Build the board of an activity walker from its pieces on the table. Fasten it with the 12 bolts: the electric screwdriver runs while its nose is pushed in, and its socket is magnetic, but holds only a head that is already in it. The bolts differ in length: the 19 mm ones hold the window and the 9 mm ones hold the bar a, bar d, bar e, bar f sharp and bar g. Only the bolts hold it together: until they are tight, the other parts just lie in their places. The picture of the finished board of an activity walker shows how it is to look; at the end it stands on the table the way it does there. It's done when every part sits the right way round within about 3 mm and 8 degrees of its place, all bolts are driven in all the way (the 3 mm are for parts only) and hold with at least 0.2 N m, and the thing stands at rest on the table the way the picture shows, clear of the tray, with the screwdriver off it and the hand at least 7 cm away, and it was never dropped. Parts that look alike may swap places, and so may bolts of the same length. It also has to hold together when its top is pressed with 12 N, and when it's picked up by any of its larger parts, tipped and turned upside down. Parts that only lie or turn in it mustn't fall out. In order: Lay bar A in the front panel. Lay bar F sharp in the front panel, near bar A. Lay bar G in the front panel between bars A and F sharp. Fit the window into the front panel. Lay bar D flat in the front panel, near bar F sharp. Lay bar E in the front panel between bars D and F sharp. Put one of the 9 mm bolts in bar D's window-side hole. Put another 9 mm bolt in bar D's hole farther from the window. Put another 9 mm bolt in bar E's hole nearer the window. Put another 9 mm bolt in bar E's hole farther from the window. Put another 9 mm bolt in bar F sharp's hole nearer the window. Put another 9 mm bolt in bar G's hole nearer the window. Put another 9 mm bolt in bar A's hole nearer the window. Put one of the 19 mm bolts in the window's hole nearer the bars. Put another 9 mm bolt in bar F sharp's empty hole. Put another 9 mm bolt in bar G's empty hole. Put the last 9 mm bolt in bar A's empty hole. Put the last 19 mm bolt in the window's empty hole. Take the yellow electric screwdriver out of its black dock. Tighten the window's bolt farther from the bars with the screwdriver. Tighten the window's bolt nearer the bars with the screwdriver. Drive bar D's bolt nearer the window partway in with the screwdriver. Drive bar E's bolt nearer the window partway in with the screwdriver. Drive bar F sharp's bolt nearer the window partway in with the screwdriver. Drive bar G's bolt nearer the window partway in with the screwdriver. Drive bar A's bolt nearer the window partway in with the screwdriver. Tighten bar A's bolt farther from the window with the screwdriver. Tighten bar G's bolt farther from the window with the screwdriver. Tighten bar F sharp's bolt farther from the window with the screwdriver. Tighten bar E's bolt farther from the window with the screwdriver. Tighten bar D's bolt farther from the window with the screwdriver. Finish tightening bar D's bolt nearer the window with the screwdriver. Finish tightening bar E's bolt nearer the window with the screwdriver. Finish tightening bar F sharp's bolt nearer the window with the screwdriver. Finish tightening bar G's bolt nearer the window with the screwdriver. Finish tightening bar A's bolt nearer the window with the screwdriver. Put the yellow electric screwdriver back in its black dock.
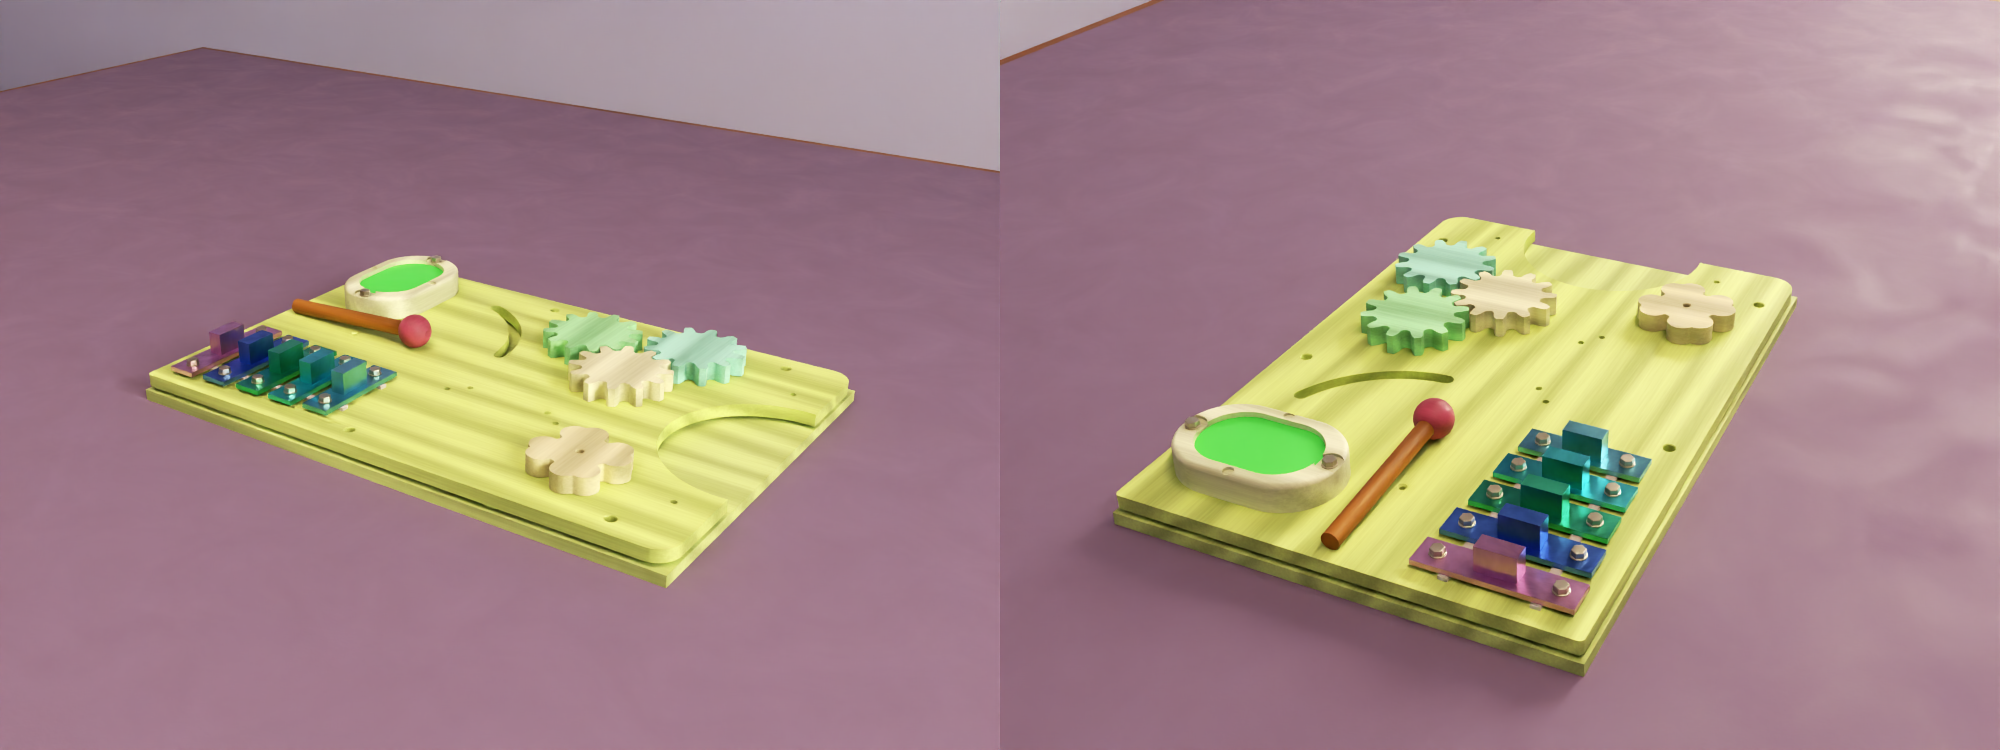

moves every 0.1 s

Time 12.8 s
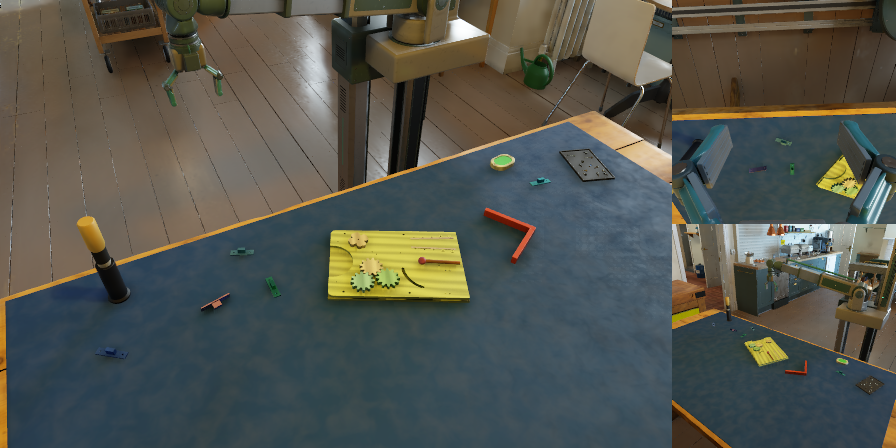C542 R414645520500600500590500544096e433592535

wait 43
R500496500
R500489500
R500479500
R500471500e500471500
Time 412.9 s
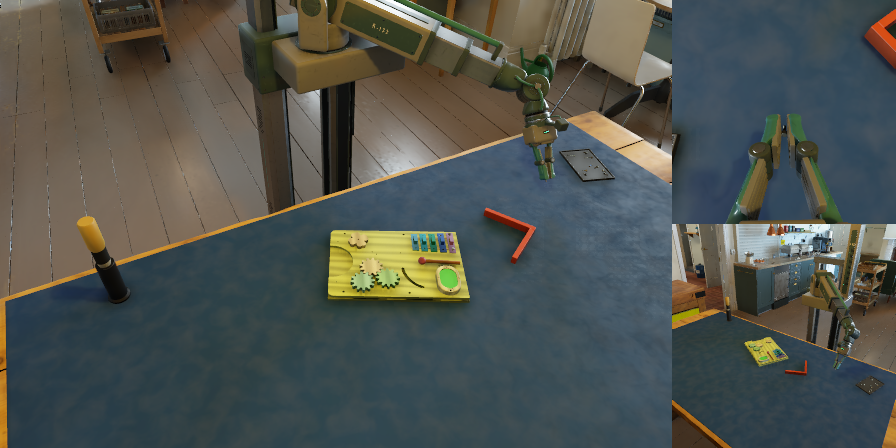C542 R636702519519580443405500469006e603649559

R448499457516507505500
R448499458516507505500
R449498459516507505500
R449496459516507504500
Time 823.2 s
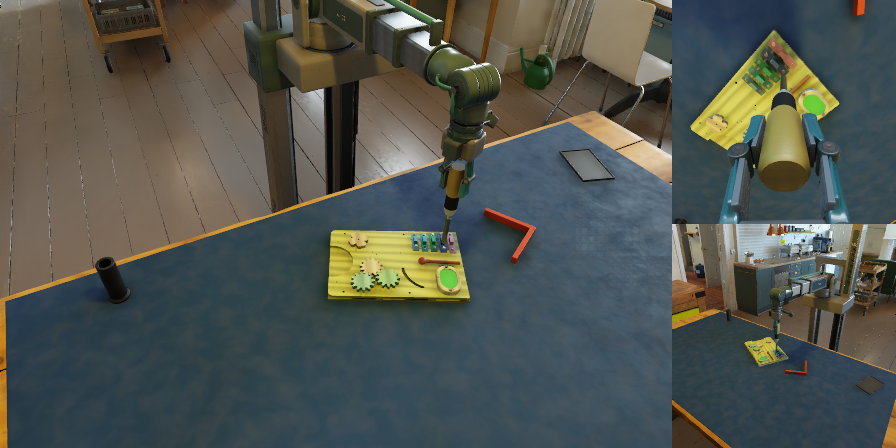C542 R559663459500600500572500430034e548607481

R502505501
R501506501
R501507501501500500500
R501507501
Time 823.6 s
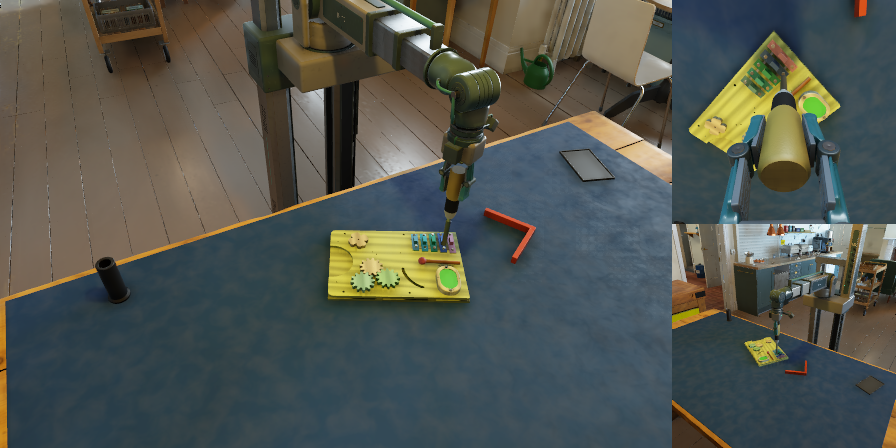C542 R559666459500600500572500430034e549609481

R502506501
R502504501
R501504501
R500503500
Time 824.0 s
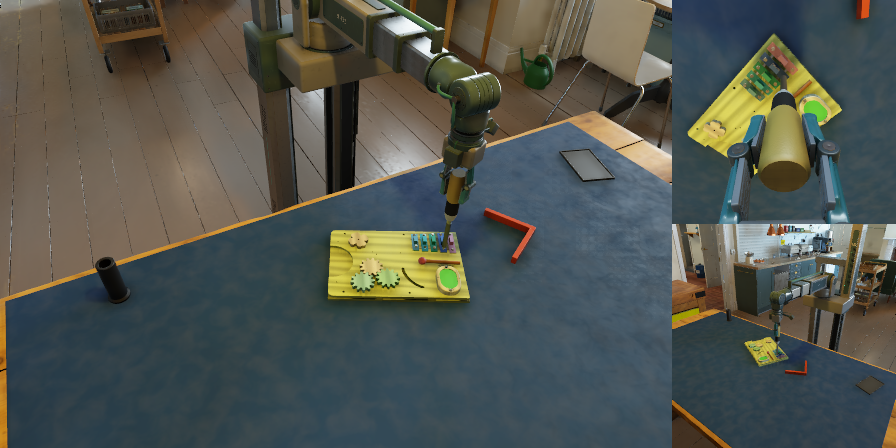C542 R560668459500600501572500430034e549611481

R500503500
R499502500500506500500
R499501500500515500500
R499500500500522500500
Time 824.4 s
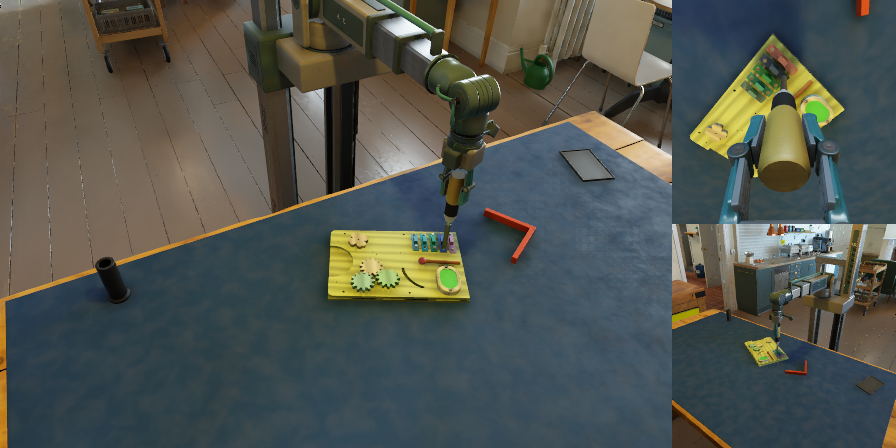C542 R559669459500600501567501426034e549612481

R499500500500524500500
R499500500500525500500
R499499501500525500500
R499499500500525500500
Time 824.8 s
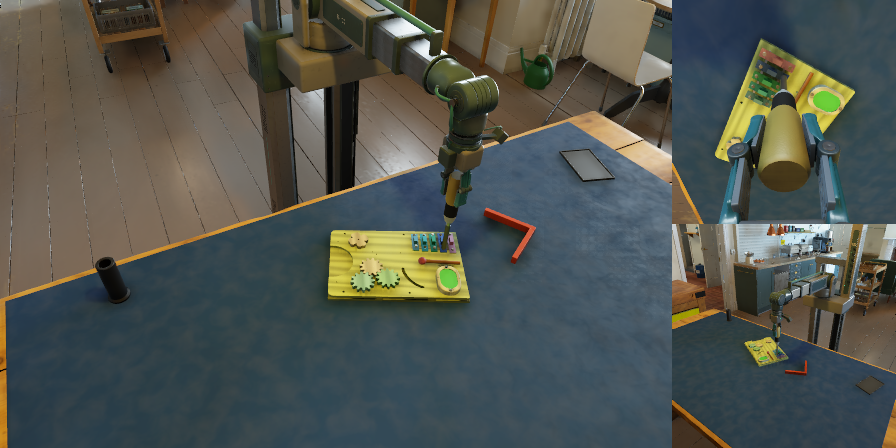C542 R559669459501600501543500410034e548612481

R500499500500525500500
R499499500500525500500
R499499501500525500500
R499499501500525500500
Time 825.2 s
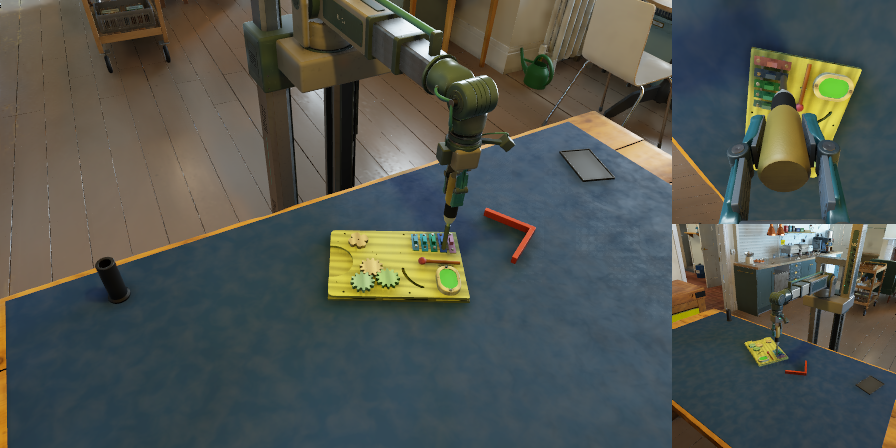C542 R559669459501600501515501401034e548612481

R499499501500524500500
R500499501500518500500
hold
R500499500
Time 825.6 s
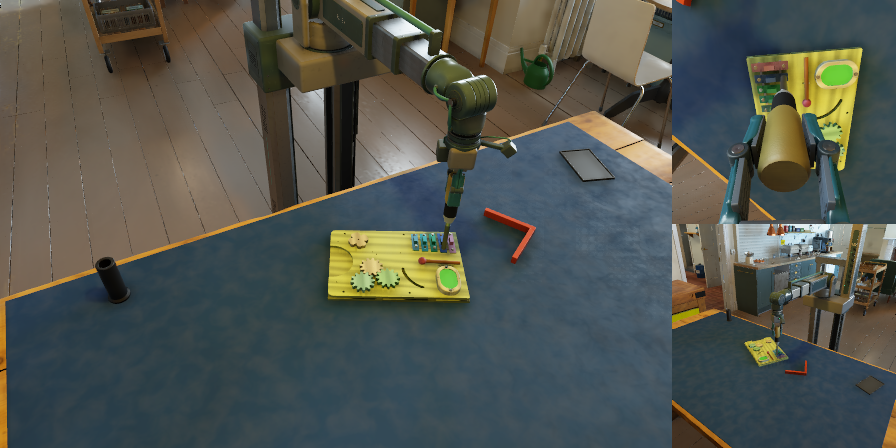C542 R559669460501600500493501400034e548612482

hold
hold
hold
hold
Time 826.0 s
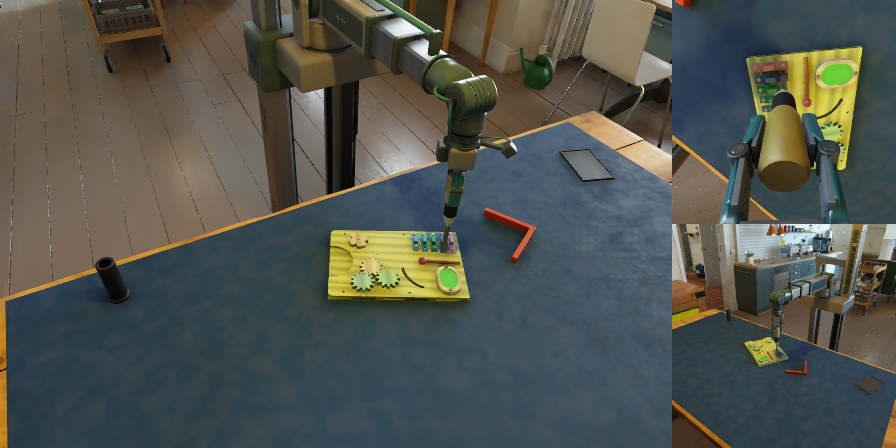C542 R559669460501600501492501400034e548612482

hold
hold
hold
hold
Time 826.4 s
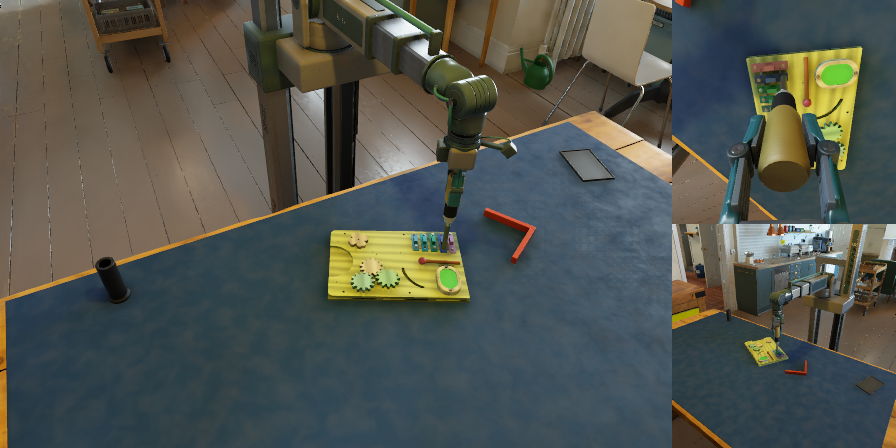C542 R559669460501600501492501400034e548612482

hold
hold
hold
R500500500
